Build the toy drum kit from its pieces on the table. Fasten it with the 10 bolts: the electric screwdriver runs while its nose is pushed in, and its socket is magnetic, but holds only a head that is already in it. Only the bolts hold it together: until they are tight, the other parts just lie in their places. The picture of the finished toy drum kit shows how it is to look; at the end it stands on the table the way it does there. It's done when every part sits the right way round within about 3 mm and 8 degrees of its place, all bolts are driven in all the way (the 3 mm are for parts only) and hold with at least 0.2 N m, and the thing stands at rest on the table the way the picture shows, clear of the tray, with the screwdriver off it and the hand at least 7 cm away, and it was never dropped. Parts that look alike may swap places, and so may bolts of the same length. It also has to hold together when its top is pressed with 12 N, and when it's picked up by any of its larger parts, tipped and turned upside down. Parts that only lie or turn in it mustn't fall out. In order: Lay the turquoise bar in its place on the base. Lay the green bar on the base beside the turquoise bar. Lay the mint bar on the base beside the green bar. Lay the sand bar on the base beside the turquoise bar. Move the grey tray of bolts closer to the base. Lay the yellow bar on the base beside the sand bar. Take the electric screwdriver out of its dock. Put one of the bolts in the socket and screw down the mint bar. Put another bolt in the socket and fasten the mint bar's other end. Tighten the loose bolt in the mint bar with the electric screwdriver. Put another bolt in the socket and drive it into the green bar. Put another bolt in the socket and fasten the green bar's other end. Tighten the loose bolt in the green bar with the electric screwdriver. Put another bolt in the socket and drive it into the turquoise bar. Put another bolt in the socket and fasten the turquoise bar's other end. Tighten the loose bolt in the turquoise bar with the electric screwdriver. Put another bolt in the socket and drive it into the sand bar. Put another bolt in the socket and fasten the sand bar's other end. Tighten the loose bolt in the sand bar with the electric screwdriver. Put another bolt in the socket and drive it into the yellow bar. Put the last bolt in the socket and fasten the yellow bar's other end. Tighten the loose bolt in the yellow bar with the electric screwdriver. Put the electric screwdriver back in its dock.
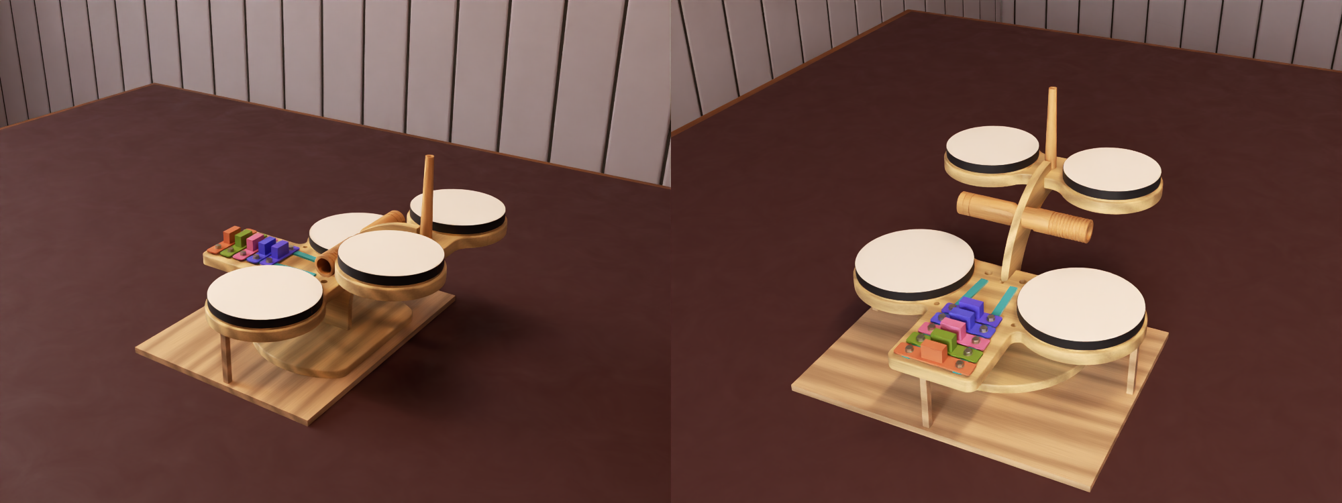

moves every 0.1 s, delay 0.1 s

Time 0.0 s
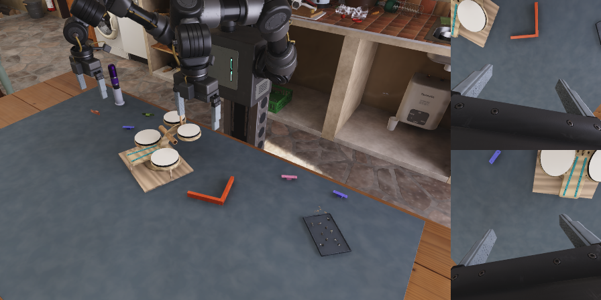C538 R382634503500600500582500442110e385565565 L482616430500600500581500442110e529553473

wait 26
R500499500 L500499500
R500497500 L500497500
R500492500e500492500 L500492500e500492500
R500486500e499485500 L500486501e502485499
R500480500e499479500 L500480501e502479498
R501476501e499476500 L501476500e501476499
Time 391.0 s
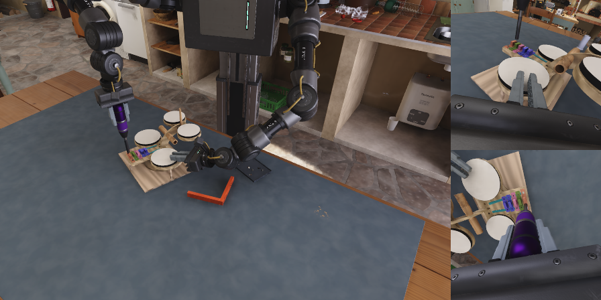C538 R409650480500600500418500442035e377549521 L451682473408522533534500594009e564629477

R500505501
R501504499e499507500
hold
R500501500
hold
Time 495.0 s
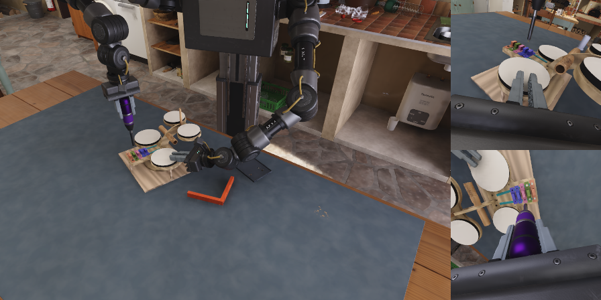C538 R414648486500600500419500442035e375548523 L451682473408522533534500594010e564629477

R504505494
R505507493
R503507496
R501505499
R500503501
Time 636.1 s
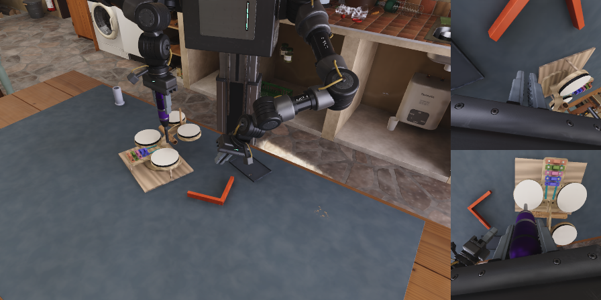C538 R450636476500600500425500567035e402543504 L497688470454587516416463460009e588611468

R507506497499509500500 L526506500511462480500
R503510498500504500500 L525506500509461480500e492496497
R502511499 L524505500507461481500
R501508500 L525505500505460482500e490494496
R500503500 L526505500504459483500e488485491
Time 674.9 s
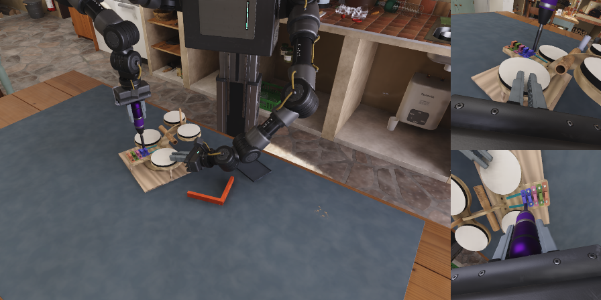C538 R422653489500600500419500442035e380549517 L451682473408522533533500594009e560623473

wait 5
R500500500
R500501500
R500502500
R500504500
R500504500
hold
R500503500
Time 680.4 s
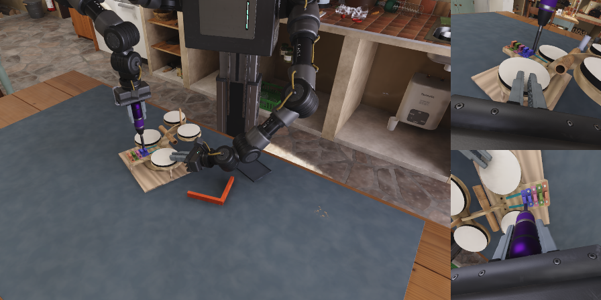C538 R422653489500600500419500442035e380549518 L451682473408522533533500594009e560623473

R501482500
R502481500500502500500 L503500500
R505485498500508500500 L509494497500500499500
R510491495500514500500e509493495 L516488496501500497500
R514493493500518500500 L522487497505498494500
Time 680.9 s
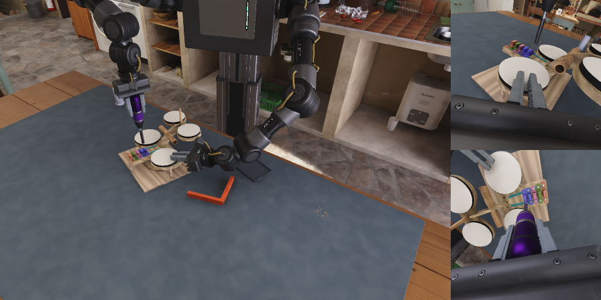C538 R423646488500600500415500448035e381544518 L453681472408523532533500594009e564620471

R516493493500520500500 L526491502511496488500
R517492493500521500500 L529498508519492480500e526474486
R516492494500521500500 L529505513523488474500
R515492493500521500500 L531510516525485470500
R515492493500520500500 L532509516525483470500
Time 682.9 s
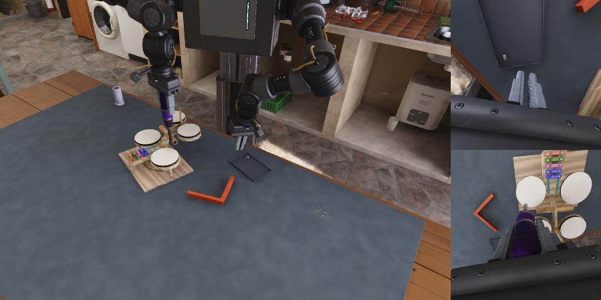C538 R453637474500600500432500574035e404543503 L517692498490599503410492456009e565596461

R501512500500501500500 L512517507498486492500
R501507500 L507520503499493496500
L503517501
L501510501
hold
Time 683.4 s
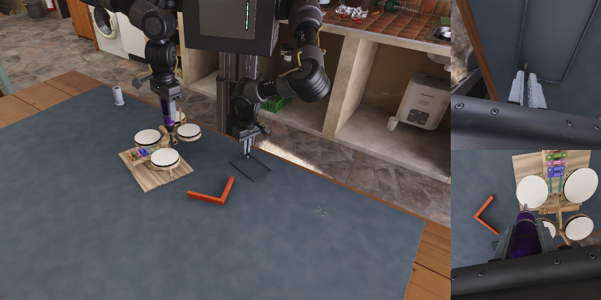C538 R453641474500600500434500575035e405546502 L521700500499600500420499440009e561602463

hold
hold
hold
hold
hold
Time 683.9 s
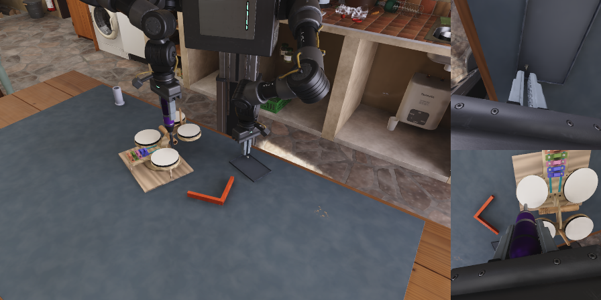C538 R453641474500600500433500575035e405546502 L521700500499600500420499441009e561602463

hold
hold
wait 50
L501500500501500499500
L502500498502500497500
L503500497504500495500e494494498
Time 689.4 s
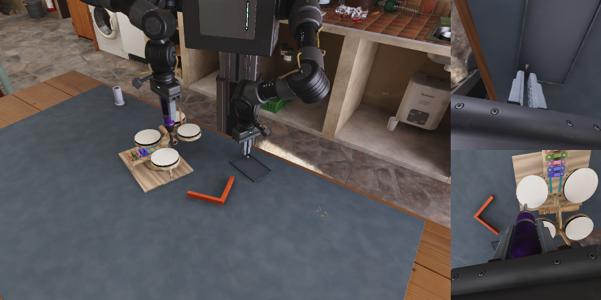C538 R453641474500600500433500575035e405546502 L521700500500600501420501441009e561602463

L504501496505500494500
L504502496505500494500
L504502497504500495500
L503503498503500496500
L502505499
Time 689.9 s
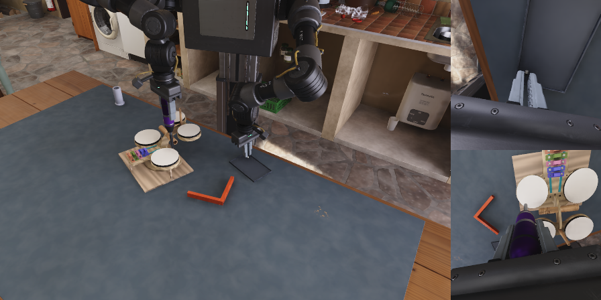C538 R453641474500600500433500575035e405546502 L523701498510599508420512441009e559600462

L501506500501500499500
L500504501
L500502500
hold
L500500500500500500497
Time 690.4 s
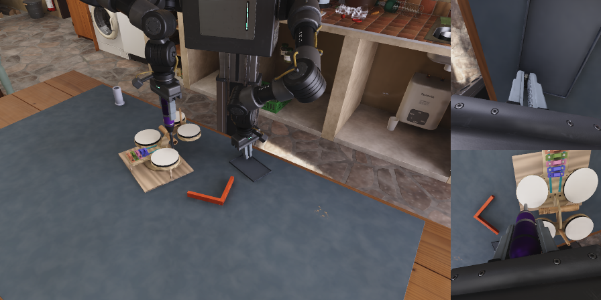C538 R453641474500600500433500575035e405546502 L523703498511599509420514441009e559602463

hold
hold
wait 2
L501499497
L502499494
hold
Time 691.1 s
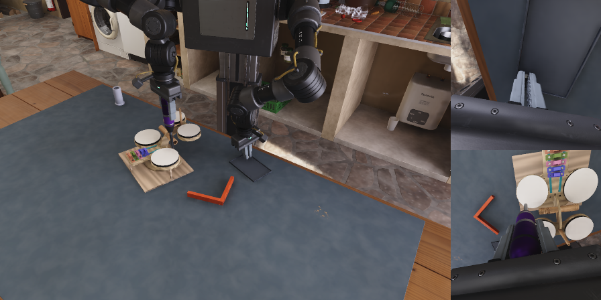C538 R453641474500600500433500575035e405546502 L524703497511599509420515441007e559601463

L500500498500500500505
L500500500
hold
hold
L500500501
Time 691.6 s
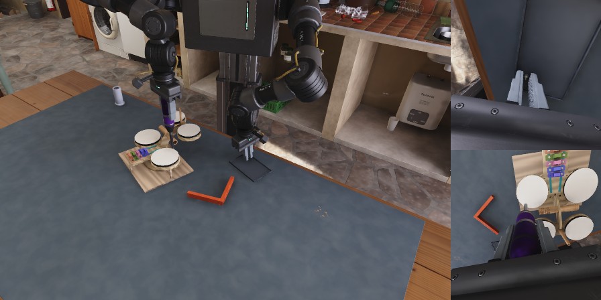C538 R453641474500600500433500575035e405546502 L524703496511599509420515441012e559601463

L497500505
L495500508499500501500
L495501507497500504500
L498501504494500507500
L500501501493500508500
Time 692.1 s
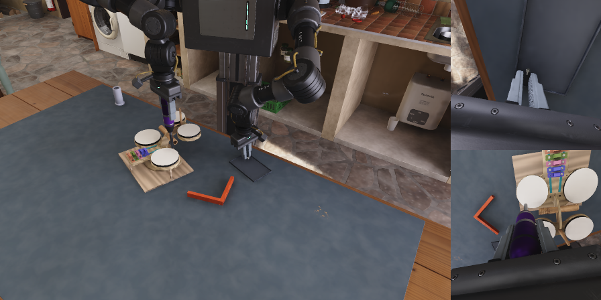C538 R453641474500600500433500575035e405546502 L522703498506600505420508441012e560603463

L500501501494500507500
L500501500
L500501500499500502500
hold
hold
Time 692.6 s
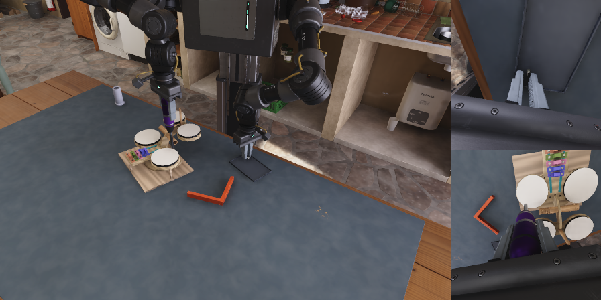C538 R453641474500600500433500575035e405546502 L522704498500600500420500441012e563604463

hold
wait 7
L500501500500500500497
L500501500500500500507
hold
L500501500500500500497
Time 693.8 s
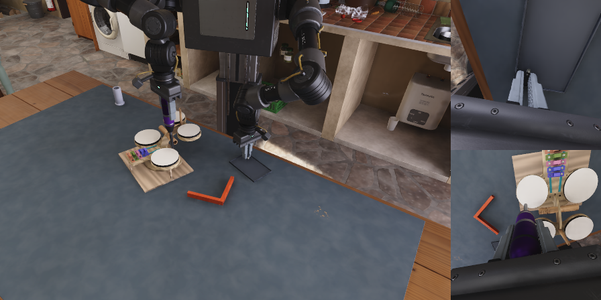C538 R453641474500600500433500575035e405546502 L522704498500600500420500441007e563604463

L500501501500500500497
hold
hold
hold
L500501500500500500497
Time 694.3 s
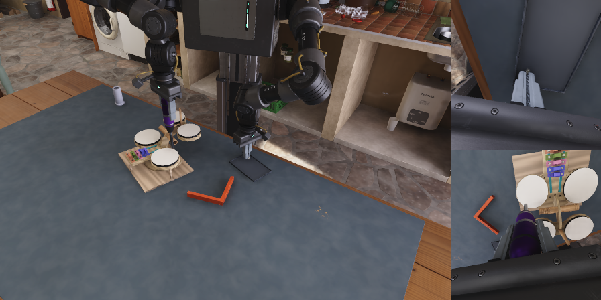C538 R453641474500600500433500575035e405546502 L522704498500600500420500440003e563604463

hold
hold
L500501500500500500507
hold
hold
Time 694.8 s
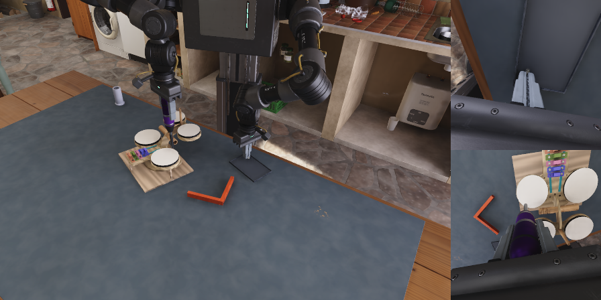C538 R453641474500600500433500575035e405546502 L522704498500600500420500440002e563604463

hold
hold
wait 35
L499496500500500500490
L499487500500501501500
L494480499501506503500
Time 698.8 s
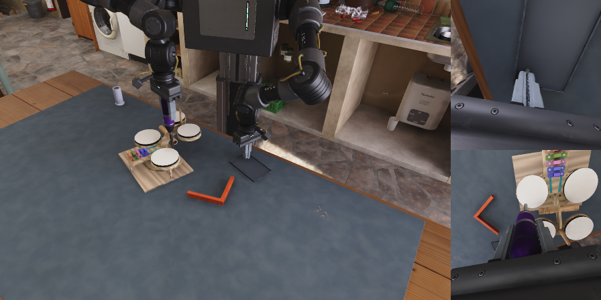C538 R453641474500600500433500575035e405546502 L522702498499600500419499441002e563602463

L488479496502514507500e509482494
L480484492502523512500
L473489488502531517500
L468492486501536520500
L466493485498538523500e530499502
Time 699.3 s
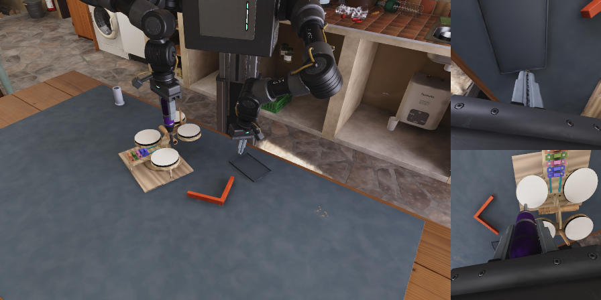C538 R453641474500600500433500575035e404546502 L511694494480598507404481479002e573597461

L465493486495537524500
L466492485493536525500
L466491486491535525500
L467490485488534526500
L467490485486532527500
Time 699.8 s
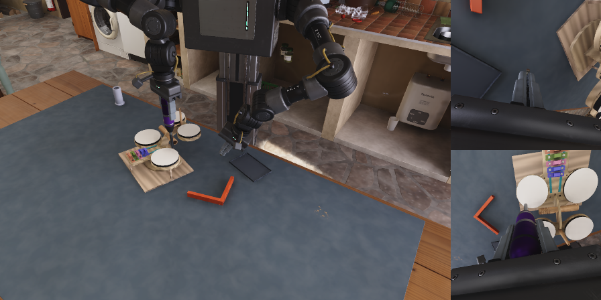C538 R453641474500600500433500575035e405546502 L494690486449584518426446541002e582599462

L467490485484530528500
L466489485482529529500e498511503
L466489485480527530500
L466490485479525530500
L468491485477522530500
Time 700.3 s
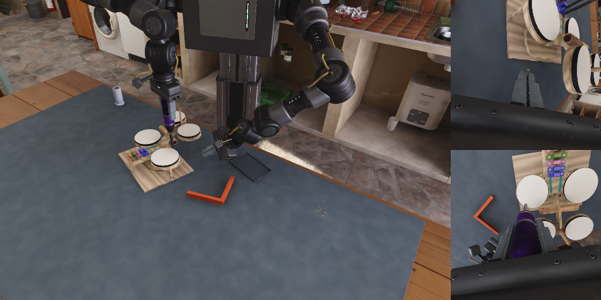C538 R453641474500600500433500575035e405546502 L477685479424559527486445582002e580604464

L468490485475520531500
L468489485474517531500
L470490487475514529500
L473492490479510525500
L476495495485506518500
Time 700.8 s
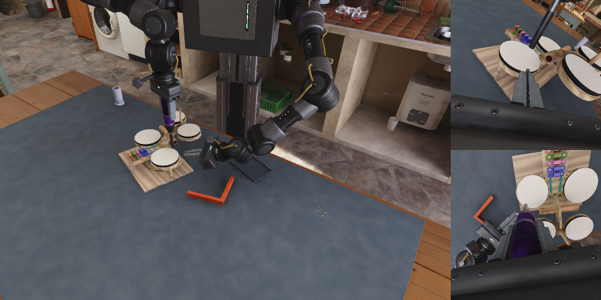C538 R453641474500600500433500575035e405546502 L463680472411532532528484595002e573613467

L477498500490503511500
L479501504495501505500
L482503506498501502500
L487503505
L493501503
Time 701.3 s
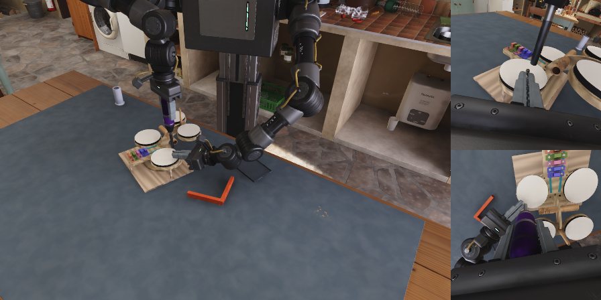C538 R453641474500600500433500575035e405546502 L452680473408523533534500594002e562620471

hold
hold
hold
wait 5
R500499500
R498501499
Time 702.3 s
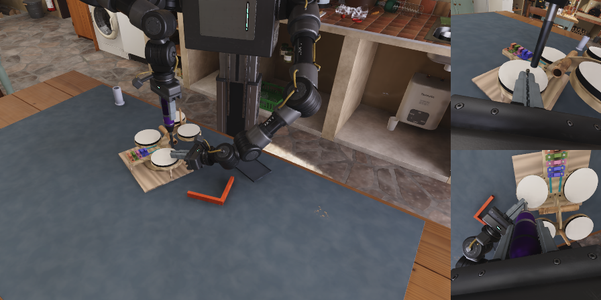C538 R453641474500600500433500575035e405546502 L451680473408523533534500594002e561620471

R497504498
R497505497
R498503498 L500499500
R499502499
R499501501
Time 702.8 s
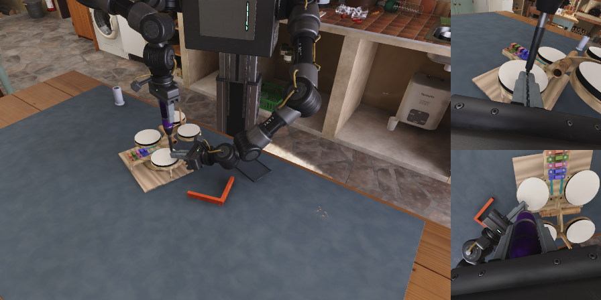C538 R452643473500600500433500575035e404548502 L451680473408523533534500594002e561620471

R500501501
R500501501500498500500
R500501500500490500500
R500500501500481500500
R500499501500475500500e503493500
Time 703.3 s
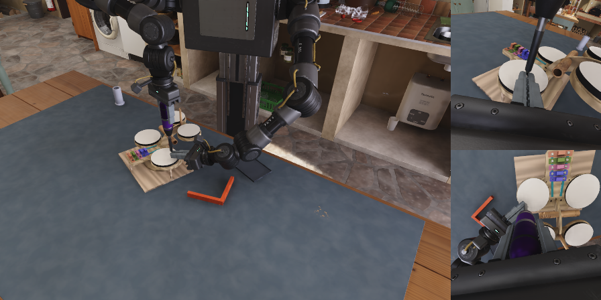C538 R452644473500600500424500565035e404548502 L451680473409523533534500594002e561620471

R500500501500474500500
R500500501500474500500
R500500501499474500500
R500499500500474500500
R500500500500474500500
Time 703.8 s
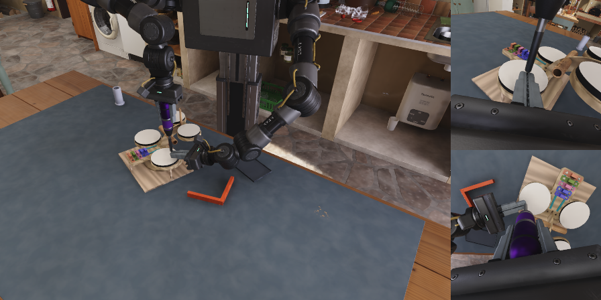C538 R452644473500600500403500525035e405546502 L451680473409523533534500594001e561620471

R500500500500474500500
R501499501499474500500e504493501
R500498501500474500500
R500498500500474500500
R500498500500474500500
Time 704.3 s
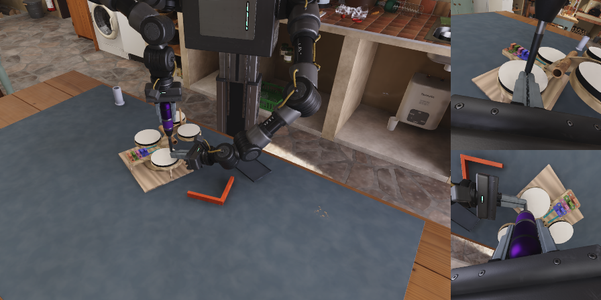C538 R452644473500600500402500479035e407543502 L451680473408523533534500594002e561620471

R500499500500474500500
R499499500500474500500
R499499500500476499500
R500499500500485500500
R500499501500494500500
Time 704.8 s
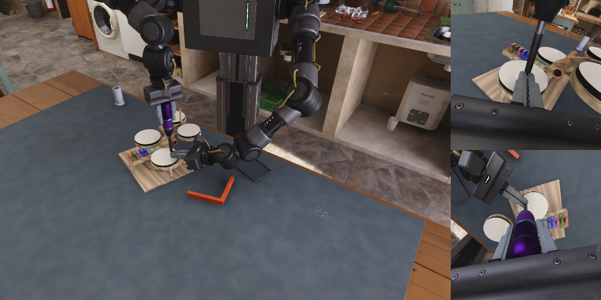C538 R451644473500600500418500443035e407542502 L451680473408523533534500594002e561620471

hold
hold
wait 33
L500500500500500500514
L500500500500500500508
hold
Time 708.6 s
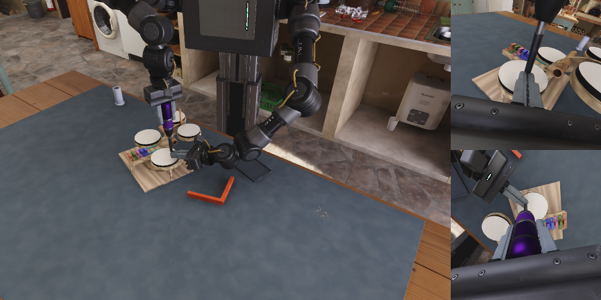C538 R451644473500600500419500442035e407542503 L451680473408523533534500594001e561620471

L500500501
hold
R500494500
R499489500
R494488503e496489506
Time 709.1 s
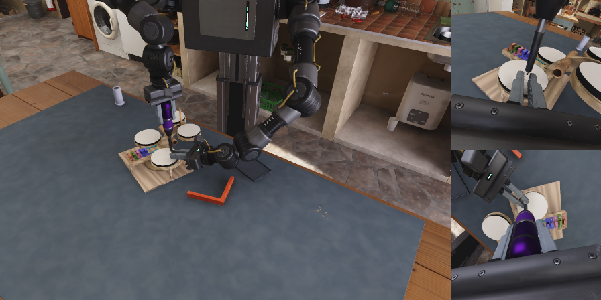C538 R451643473500600500419500442035e407541503 L451680473408523533534500594009e561620471

R486492506
R477497510 L500501500
R469501513 L500503500
R466504514 L499504501
R467504513 L499503501
